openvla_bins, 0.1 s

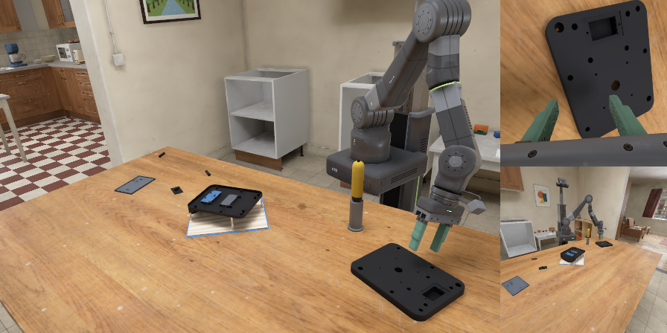R 438 199 876, -25 94 23, -91 -14 -40, 66. Base. Camera 630, -8 -91 -40

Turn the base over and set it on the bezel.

128 127 122 127 142 130 59 128 128 128
